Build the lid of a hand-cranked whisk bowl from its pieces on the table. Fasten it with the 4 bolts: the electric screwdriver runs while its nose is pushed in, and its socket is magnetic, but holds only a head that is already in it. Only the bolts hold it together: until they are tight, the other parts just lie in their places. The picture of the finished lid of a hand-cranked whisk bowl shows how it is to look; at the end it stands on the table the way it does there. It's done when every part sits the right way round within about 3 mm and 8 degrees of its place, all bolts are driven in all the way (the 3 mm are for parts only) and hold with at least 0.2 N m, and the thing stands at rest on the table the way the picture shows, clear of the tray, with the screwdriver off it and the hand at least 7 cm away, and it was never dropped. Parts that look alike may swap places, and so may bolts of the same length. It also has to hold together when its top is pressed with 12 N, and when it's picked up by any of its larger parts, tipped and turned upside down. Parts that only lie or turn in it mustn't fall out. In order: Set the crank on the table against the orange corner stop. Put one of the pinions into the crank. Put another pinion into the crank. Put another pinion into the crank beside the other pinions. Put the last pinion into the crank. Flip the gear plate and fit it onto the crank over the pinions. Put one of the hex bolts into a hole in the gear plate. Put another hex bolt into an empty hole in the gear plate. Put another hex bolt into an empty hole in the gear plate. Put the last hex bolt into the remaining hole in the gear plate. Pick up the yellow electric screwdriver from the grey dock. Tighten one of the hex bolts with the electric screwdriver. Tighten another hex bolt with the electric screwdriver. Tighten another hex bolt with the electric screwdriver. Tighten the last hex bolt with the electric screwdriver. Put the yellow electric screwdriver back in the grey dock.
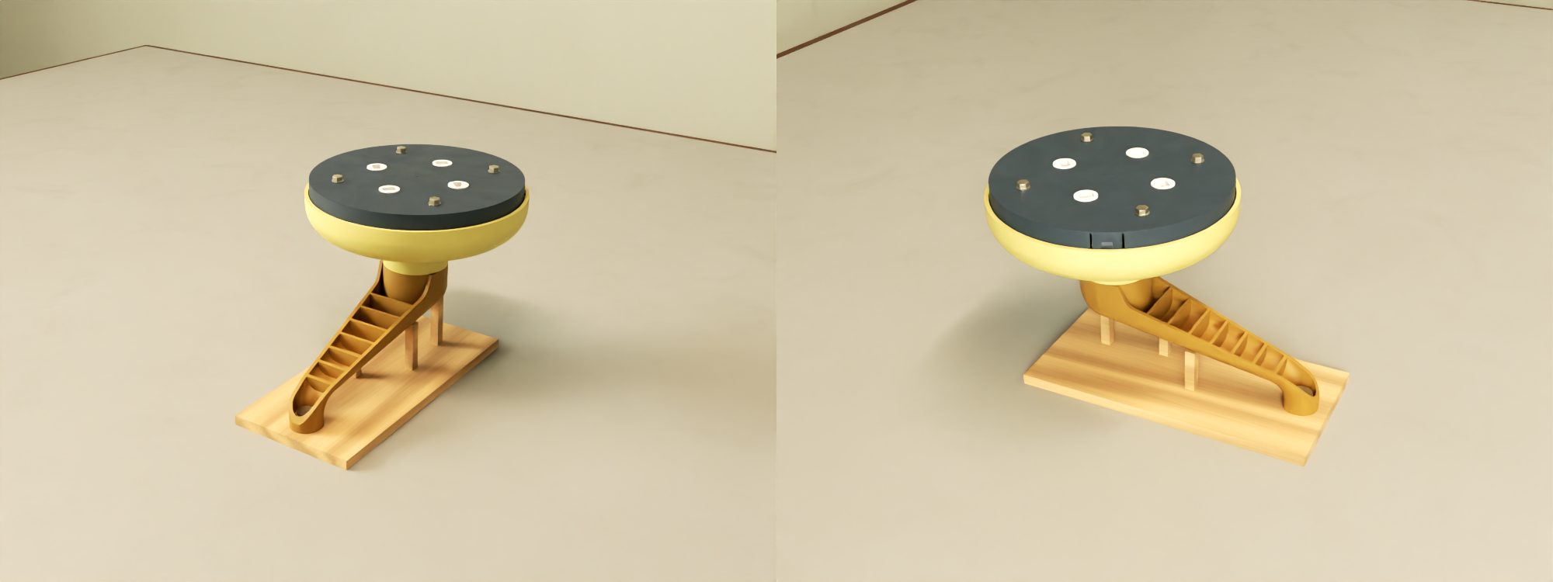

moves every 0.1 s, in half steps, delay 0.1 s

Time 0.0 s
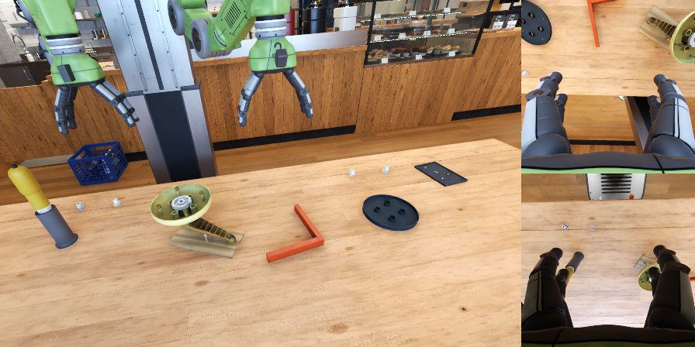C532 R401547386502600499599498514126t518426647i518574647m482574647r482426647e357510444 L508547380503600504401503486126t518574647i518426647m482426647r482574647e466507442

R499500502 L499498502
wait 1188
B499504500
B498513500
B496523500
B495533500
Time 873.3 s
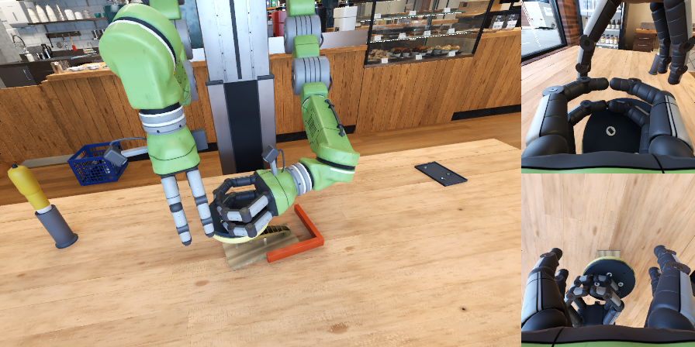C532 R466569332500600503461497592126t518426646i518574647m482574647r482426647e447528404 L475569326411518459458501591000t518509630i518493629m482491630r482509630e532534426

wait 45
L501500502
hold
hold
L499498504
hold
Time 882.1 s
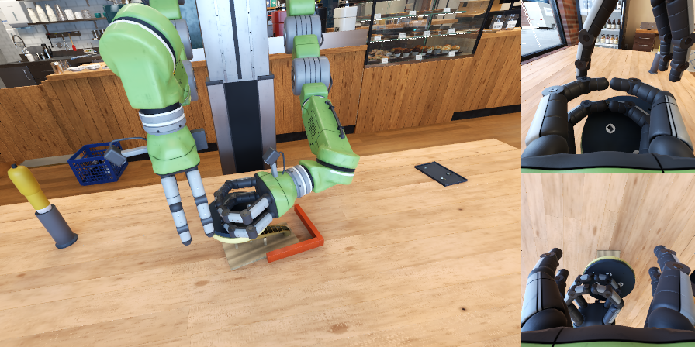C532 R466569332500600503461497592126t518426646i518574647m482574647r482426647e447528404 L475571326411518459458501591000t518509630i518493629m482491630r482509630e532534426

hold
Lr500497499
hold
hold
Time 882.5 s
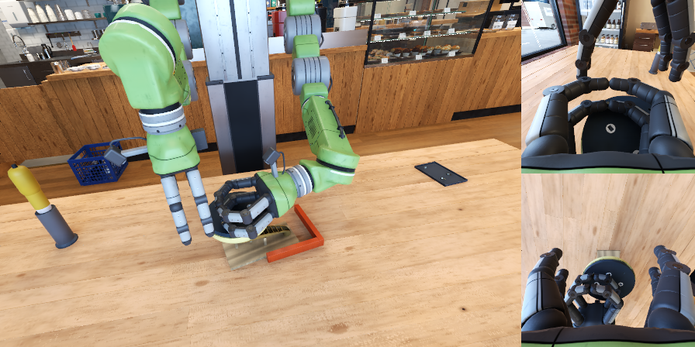C532 R466569332500600503461497592126t518426646i518574647m482574647r482426647e447528404 L475571326411518459458501591000t518508630i518493629m482492630r482509630e532534426

hold
hold
hold
hold
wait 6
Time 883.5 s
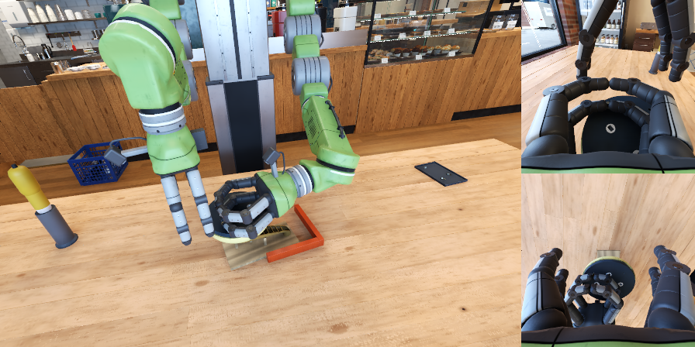C532 R466569332500600503461497592126t518426646i518574647m482574647r482426647e447528404 L475571326411518459458501591000t518508630i518493629m482492630r482509630e532534426

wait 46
Lt500502500i500497500m500500499r500500499
Lt500504501i500494501m500496500r500504500
Lt500505501i500493502m500495501r500505501
Lt500504501m500495501r500505501
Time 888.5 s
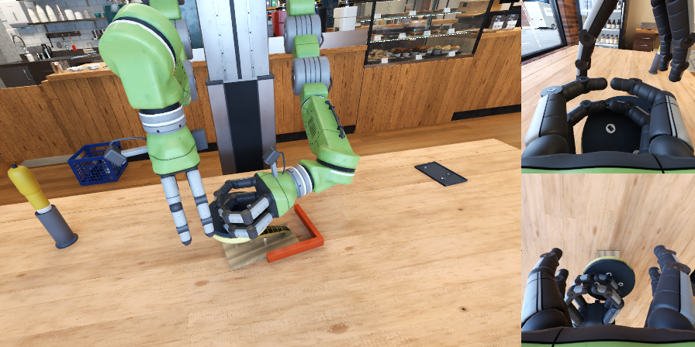C532 R466569332500600503461497592126t518426646i518574647m482574647r482426647e447528404 L475571326411518459458501591007t518512630i518489630m482489630r482511630e532534426

hold
Lt500501500i500499500
hold
hold
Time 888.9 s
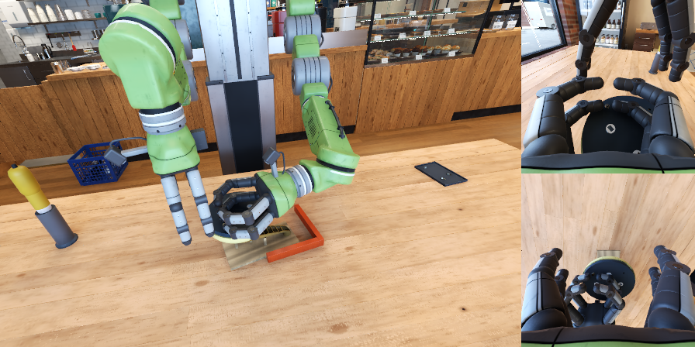C532 R466569332500600503461497592126t518426646i518574647m482574647r482426647e447528404 L475571326411518459458501591012t518514631i518486631m482486631r482514631e532534426

hold
hold
hold
hold
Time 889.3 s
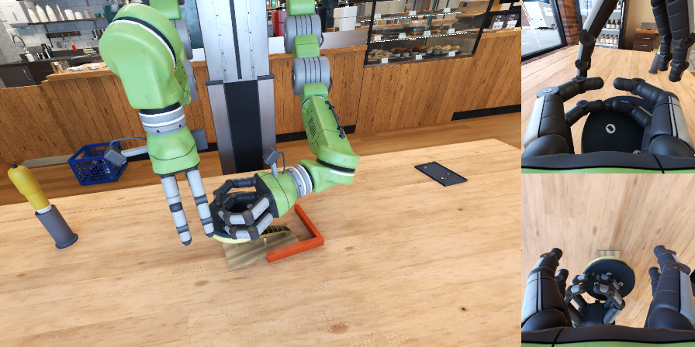C532 R466569332500600503461497592126t518426646i518574647m482574647r482426647e447528404 L475571326411518459458501591012t518514631i518486631m482486631r482514631e532534426

hold
hold
hold
hold
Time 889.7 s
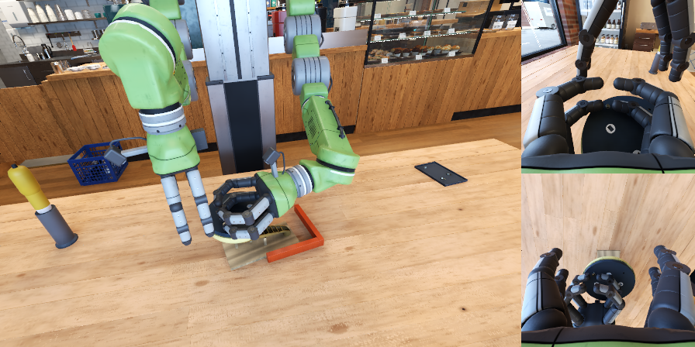C532 R466569332500600503461497592126t518426646i518574647m482574647r482426647e447528404 L475571326411518459458501591012t518514631i518486631m482486631r482514631e532534426

hold
hold
hold
hold
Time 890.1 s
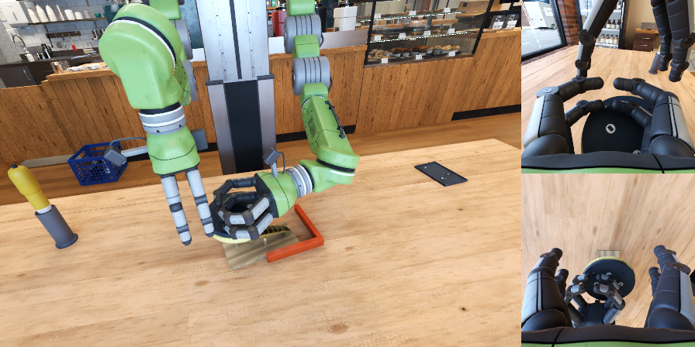C532 R466569332500600503461497592126t518426646i518574647m482574647r482426647e447528404 L475571326411518459458501591012t518514631i518486631m482486631r482514631e532534426

hold
hold
hold
hold
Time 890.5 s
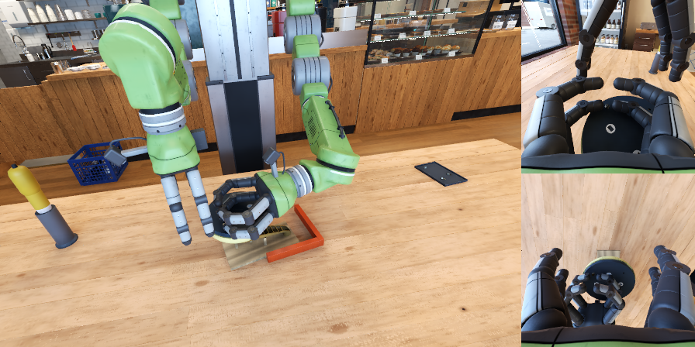C532 R466569332500600503461497592126t518426646i518574647m482574647r482426647e447528404 L475571326411518459458501591012t518514631i518486631m482486631r482514631e532534426

hold
hold
hold
hold
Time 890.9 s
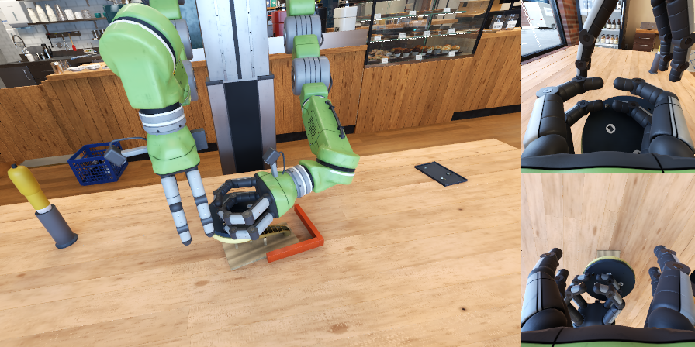C532 R466569332500600503461497592126t518426646i518574647m482574647r482426647e447528404 L475571326411518459458501591012t518514631i518486631m482486631r482514631e532534426

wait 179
L503492503
L505486505
L513478509
L520472513
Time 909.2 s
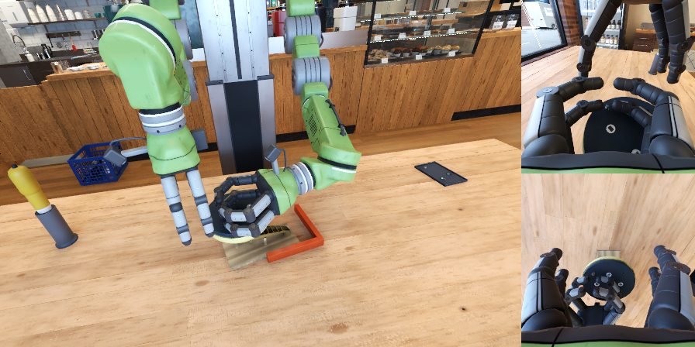C532 R466569332500600503461497592126t518426646i518574647m482574647r482426647e447528404 L476568327411518459458501591012t518514631i518486631m482486631r482514631e533534428

L541472522498498492500
L561480533493496483500
L576490542491494474500
L587500547489492468500
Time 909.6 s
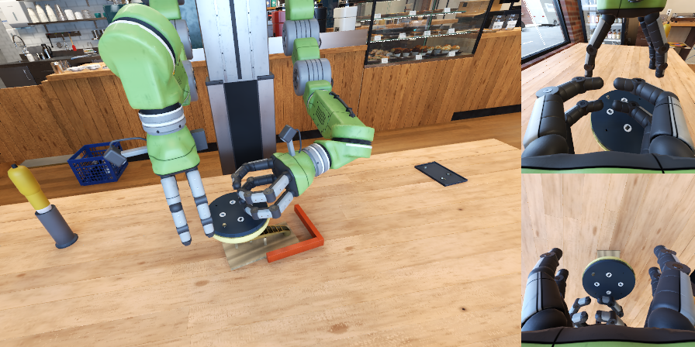C532 R466569332500600503461497592126t518426646i518574647m482574647r482426647e447528404 L489564333415527455456510589012t518514631i518486631m482486631r482514631e536538439

L590506548488494464500
L590508548488494464500
L590510548490496463500
L590514548494498462500
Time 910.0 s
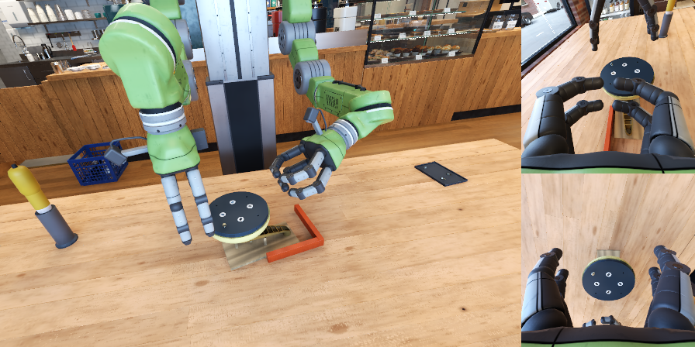C532 R466569332500600503461497592126t518426646i518574647m482574647r482426647e447528404 L509567343427544448457529585012t518514631i518486631m482486631r482514631e538540452

L592516548496498462500
L589516546496500464500
L589518546499500465500
L589522546501502466500
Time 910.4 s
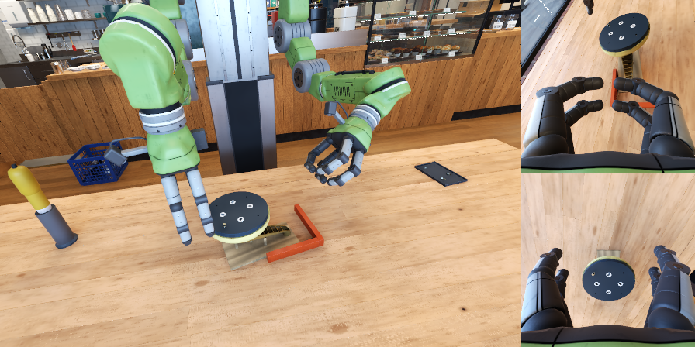C532 R466569332500600503461497592126t518426646i518574647m482574647r482426647e447528404 L529572353442560445465542584012t518514631i518486631m482486631r482514631e539540459

L587526547504504468500
L587528547506504467500
L589528546508504467500
L589528544508506469500
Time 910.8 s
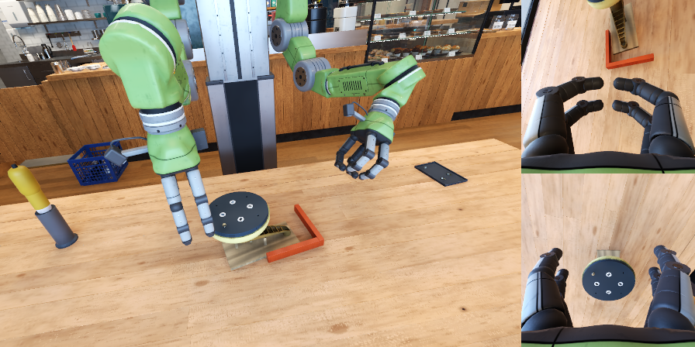C532 R466569332500600503461497592126t518426646i518574647m482574647r482426647e447528404 L546578361454572448476546585012t518514631i518486631m482486631r482514631e540540461

L589528544511508472500
L589526546514508474500
L591522546514508475500
L591518544514510475500
